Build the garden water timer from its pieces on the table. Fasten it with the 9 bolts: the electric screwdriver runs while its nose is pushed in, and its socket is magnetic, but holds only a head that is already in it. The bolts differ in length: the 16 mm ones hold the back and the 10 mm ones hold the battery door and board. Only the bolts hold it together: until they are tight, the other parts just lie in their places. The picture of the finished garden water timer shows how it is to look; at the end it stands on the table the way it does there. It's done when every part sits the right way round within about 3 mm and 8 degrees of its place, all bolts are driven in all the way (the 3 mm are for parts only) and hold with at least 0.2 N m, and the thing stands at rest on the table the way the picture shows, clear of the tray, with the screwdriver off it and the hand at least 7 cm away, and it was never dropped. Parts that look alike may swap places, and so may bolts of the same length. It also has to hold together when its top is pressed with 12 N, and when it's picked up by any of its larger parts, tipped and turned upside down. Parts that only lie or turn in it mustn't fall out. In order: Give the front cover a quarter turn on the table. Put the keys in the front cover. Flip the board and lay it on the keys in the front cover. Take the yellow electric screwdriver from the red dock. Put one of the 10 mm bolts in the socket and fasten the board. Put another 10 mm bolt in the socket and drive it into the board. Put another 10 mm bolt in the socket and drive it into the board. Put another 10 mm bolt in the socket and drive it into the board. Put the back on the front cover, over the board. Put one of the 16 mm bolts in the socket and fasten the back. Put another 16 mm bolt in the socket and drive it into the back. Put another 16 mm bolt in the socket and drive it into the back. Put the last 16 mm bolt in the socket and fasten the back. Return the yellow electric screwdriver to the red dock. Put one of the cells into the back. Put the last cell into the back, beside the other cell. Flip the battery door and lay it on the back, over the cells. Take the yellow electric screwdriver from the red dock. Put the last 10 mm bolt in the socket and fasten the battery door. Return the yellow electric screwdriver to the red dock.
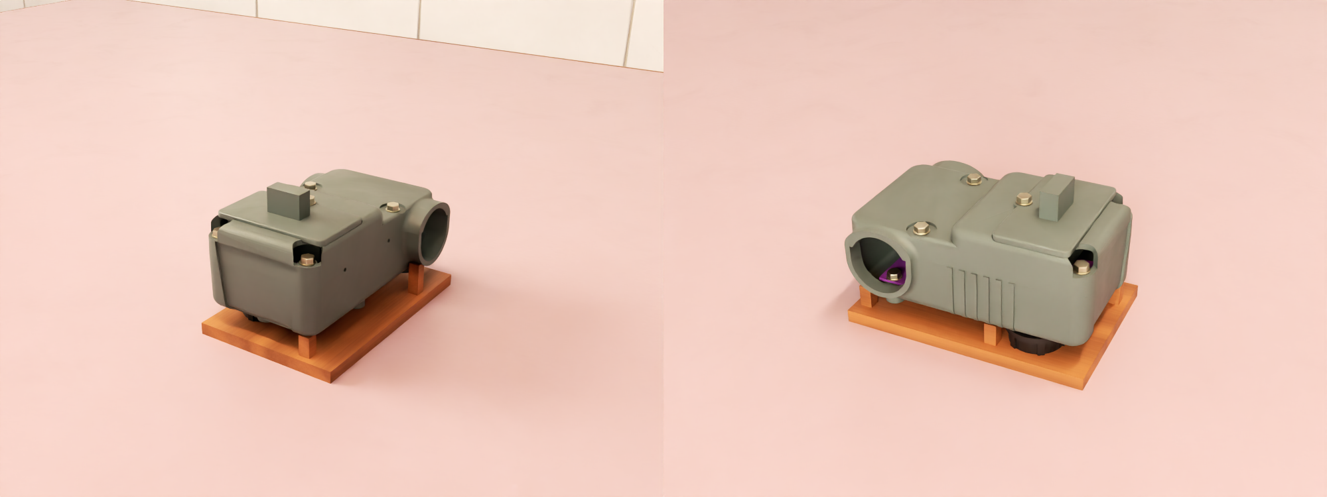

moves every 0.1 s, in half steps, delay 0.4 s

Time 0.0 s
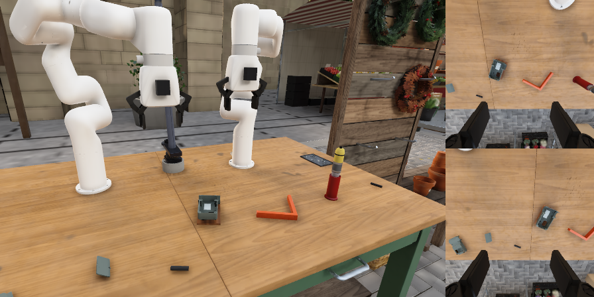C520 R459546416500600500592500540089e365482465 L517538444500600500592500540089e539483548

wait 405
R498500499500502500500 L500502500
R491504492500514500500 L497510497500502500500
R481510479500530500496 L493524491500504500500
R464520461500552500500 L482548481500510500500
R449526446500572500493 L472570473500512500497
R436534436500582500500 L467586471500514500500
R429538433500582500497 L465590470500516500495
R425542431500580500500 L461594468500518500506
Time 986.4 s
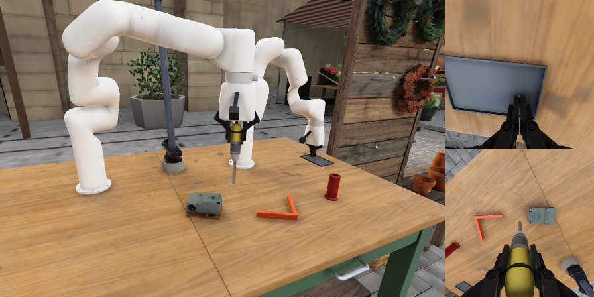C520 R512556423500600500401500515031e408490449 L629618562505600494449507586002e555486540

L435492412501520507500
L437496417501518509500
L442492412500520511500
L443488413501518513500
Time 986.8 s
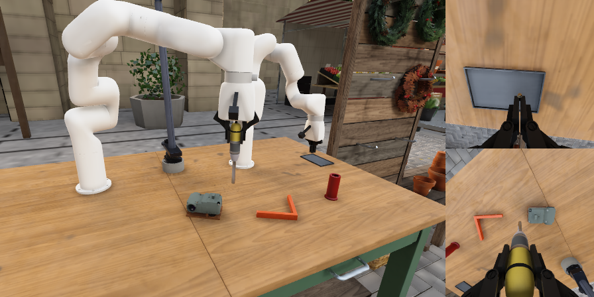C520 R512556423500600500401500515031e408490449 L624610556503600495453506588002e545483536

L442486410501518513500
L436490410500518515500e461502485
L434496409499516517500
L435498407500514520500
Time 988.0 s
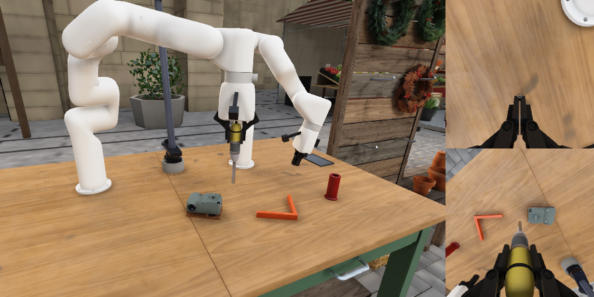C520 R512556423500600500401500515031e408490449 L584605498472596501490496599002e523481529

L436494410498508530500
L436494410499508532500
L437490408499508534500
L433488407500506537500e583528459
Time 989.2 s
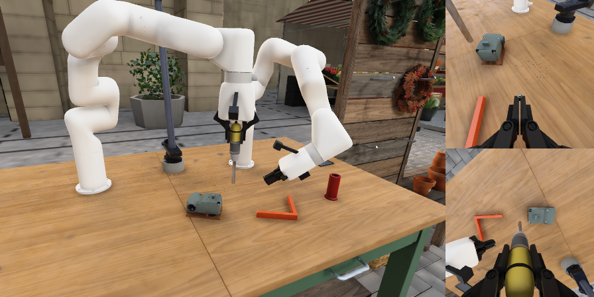C520 R512556423500600500401500515031e408490449 L543599442419558511512497599002e561493509

L449504472501498518500
L450506490501498509500
L454508500
L464508504
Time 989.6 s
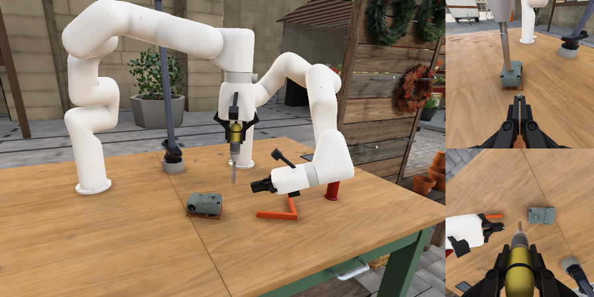C520 R512556423500600500401500515031e408490449 L529597425407533515516499599002e573508496

L481504503
hold
L502500501
hold
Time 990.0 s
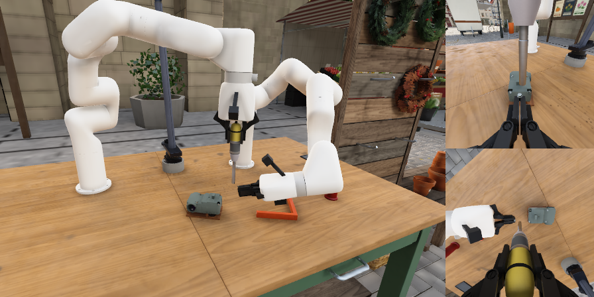C520 R512556423500600500401500515031e408490449 L518599421404524515515500599002e574513492

hold
L500500500
hold
hold
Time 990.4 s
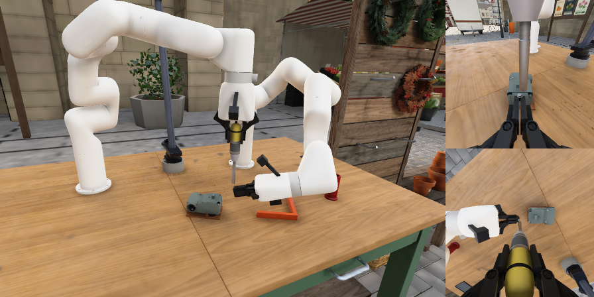C520 R512556423500600500401500515031e408490449 L515599422404524514515500599002e574512492

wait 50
R501500498
R502504496
R502508494
R501508494
R500506496
R501504498
R500504500500506500500
R501502498500518500500
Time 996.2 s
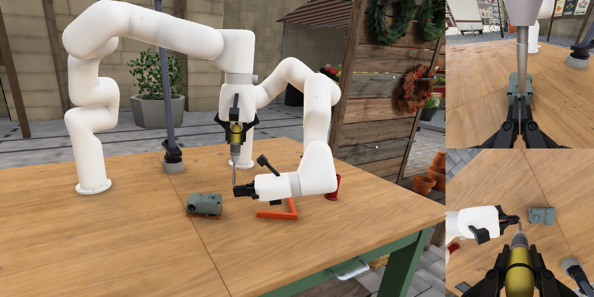C520 R512557422500600500401500515031e409490448 L515599422404524514515500599002e574512492

R501500498500528500500
R500500504500532500500
R497500507498534499500
R495500502500532500500
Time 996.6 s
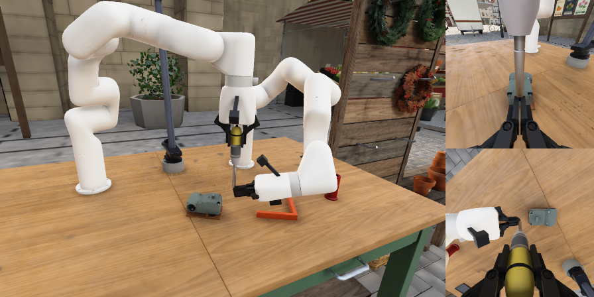C520 R512558422500600500401500516031e409490448 L516599422404524514515500599002e574512492

R497500497502532501500
R502500496502532501500
R506500501499532502500
R502500505499532502500
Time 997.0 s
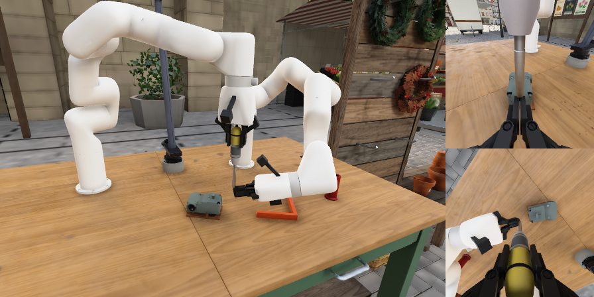C520 R512558422500600499408501538031e408490449 L515599422404524514515500599002e574512492

R495500502500534500500
R494500498501534498500
R500500496502522501500
R501500498501494503500
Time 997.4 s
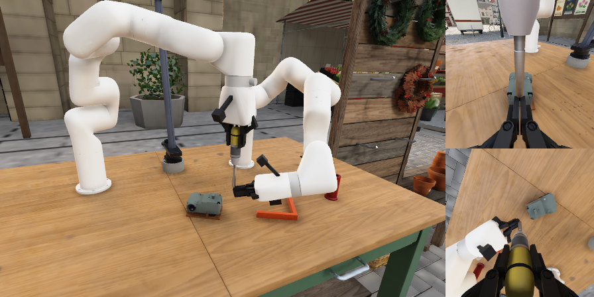C520 R513558422499600500421500562031e409490449 L516599422404525514515500599002e574512492

R500502500499470502500
R499502502498460499500
R500502500500462500500
R501500498500462500500
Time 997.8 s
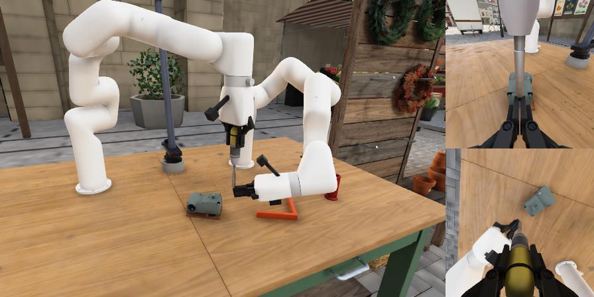C520 R512558422500600500434500575031e409490450 L515599422404524514515500599002e574512492

R501500498499460502500
R500500500499462502500
R500502500500462500500
R500502500500460500500
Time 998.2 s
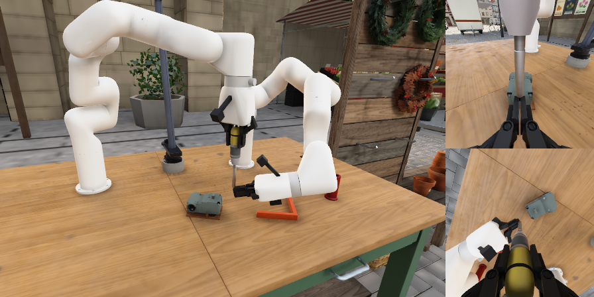C520 R512558422500600500418500557031e409490450 L515599422404525514515500599002e574512492

R499502502500462500500
R500500500500462500500
R500500500500460500500
R502500501499460502500
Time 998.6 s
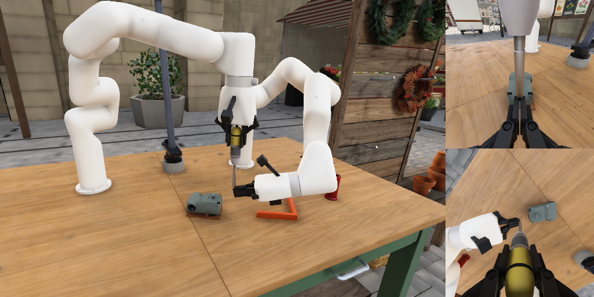C520 R512558422500600500405500531031e409490449 L515599422404525514515500599002e574512492

R500502500500462500500
R500502500500462500500
R500500500500472500500
R500500500500494500500
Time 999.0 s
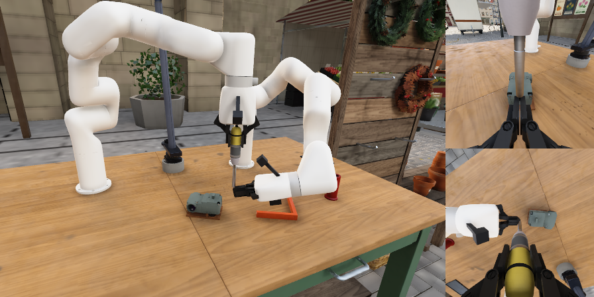C520 R512558422500600500400500502031e409490448 L515599422404525514515500599001e574512492

R498502499500512500500
R498502499500518500500
R497500501500514500500
hold
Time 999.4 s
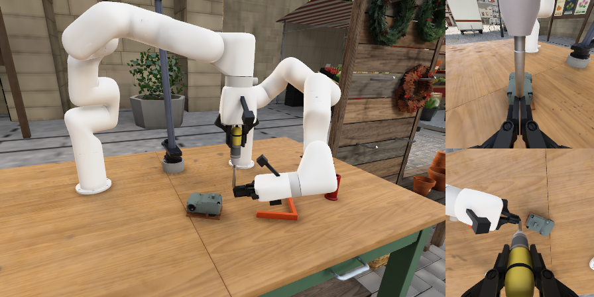C520 R512558422500600500403500476031e409490448 L515599422404525514515500599001e574512492

R500500500
hold
hold
hold
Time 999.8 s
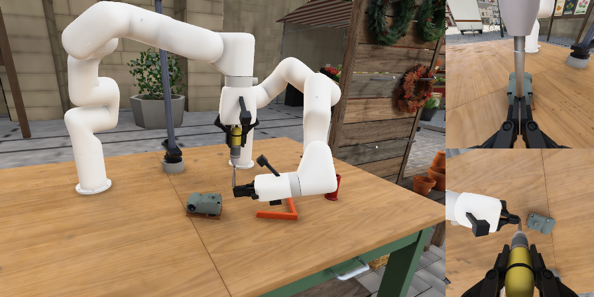C520 R512558422500600500401500485031e408490448 L515599422404525514515500599002e574512492

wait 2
R500500500499504502500
R503500499499516502500
R503500499500526500500
R496500498500532500500
R493500501500532500500
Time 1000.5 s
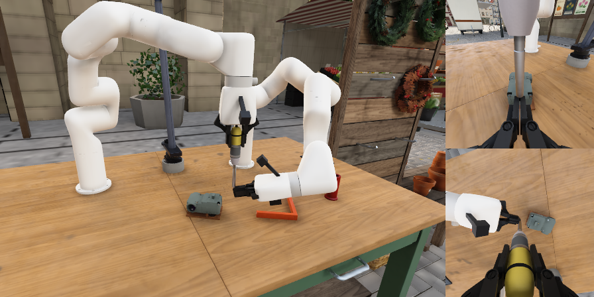C520 R512558422500600500401500486031e408490448 L515599422404525514515500599002e574512492

R494500498500532500500
R500500496499532502500
R504502500499534502500
R505502504499534502500
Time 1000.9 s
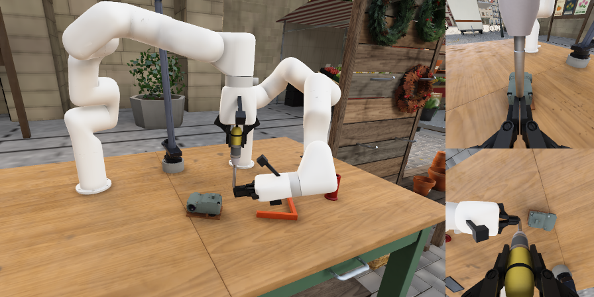C520 R512558422500600500400500502031e409490448 L515599422404524514515500599002e574512492

R499500502499532502500
R494500498500532500500
R496500494500532500500
R502500494499526502500
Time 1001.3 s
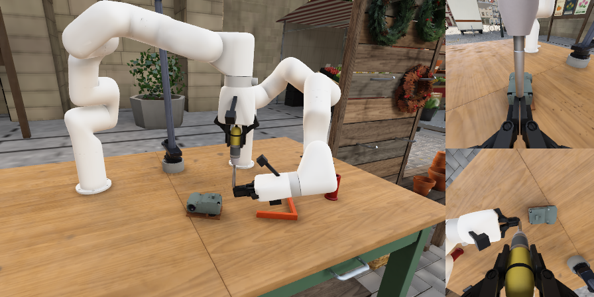C520 R512558422500600500403500526031e409490449 L515599422404525514515500599002e574512492

R503502497497500501500
R500502500497474501500
R497500501498464499500
R498500499498462499500
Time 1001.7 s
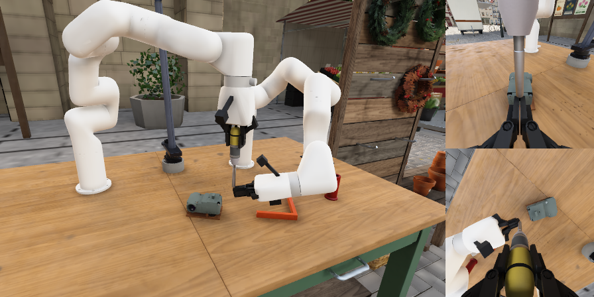C520 R512558422501600501413500549031e409490449 L515599422404524514515500599002e574512492

R498500499497460501500
R500502500499460502500
R500502500497462501500
R500500500497462501500
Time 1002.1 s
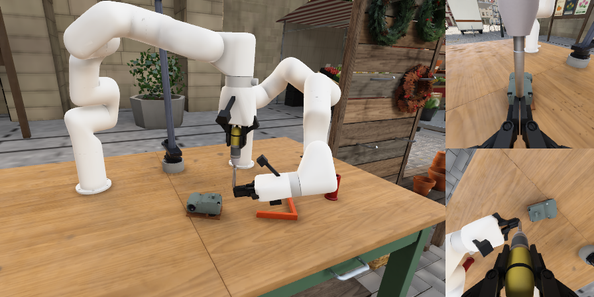C520 R512558422500600501408500539031e409490449 L515599422404525514515500599002e574512492

R500500500497460501500
R499500497500460500500
R498502499500462500500
R499502502497462501500
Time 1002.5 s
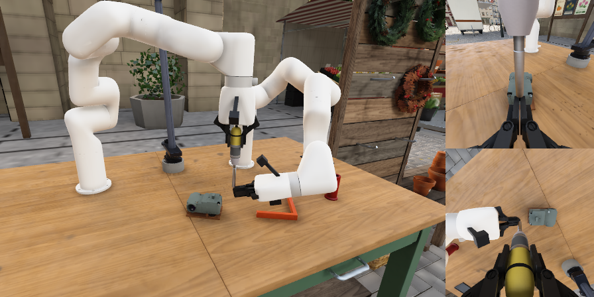C520 R512558422500600501401500511031e409490449 L515599422404525514515500599002e574512492

R499500502497462501500
R500500500499460502500
R501500498500462500500
R502500501499468502500
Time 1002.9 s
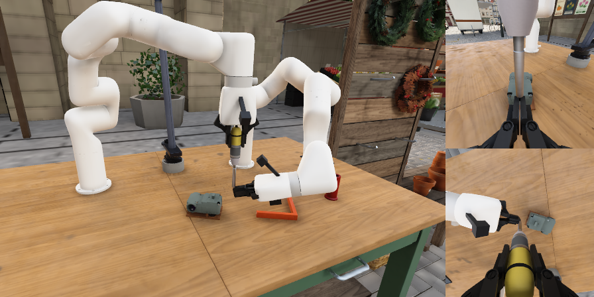C520 R512558422500600501402501481031e408490448 L515599422404525514515500599002e574512492

R500498500499488502500
R500498500499508502500
R498498499498516499500
R500500500498514499500
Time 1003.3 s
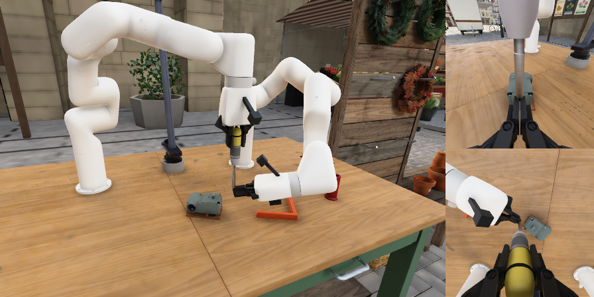C520 R512559422500600501411501454031e408490447 L515599422404524514515500599002e574512492

R500498500499508502500
R500498500499504502500
hold
hold
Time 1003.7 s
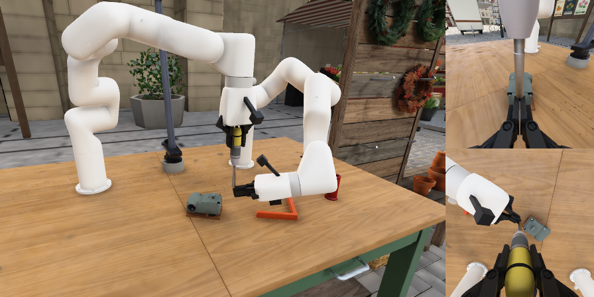C520 R512558422500600500411500454031e408490447 L515599422404524514515500599002e574512492

hold
hold
hold
hold
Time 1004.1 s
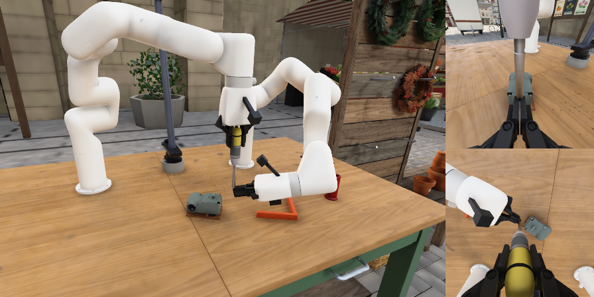C520 R512558422500600500409500458031e408490448 L515599422404524514515500599002e574512492

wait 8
L500500500500500500518
hold
hold
hold
hold
hold
hold
hold
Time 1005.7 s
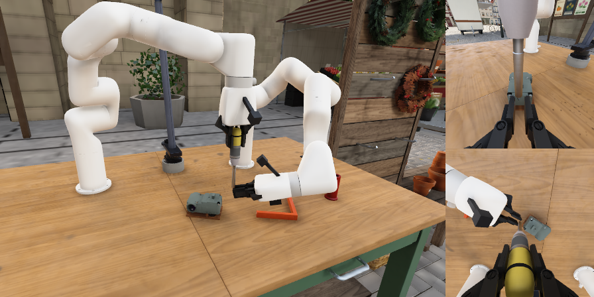C520 R512559422500600500409500458031e409490447 L515599422404524514515500599019e574512492

L503504499500500500520
L509514499
R496498500500504500500 L509526499500500500539
R484498502500514500500 L492534503500500496500
R473496502500524500500 L468534508499502491535
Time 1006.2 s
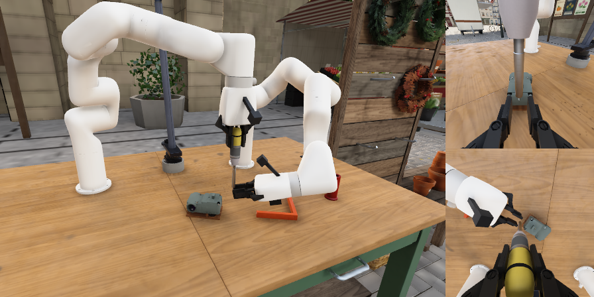C520 R512558422500600500409500458031e409490448 L515599422404524514515500599024e574512492

R462496503500532500500 L450528511498502488500
R456500505500536500500 L443524511497500488521
R456506505501536498500 L447520508498498490500
R455514505502536501500 L452518506499500493500
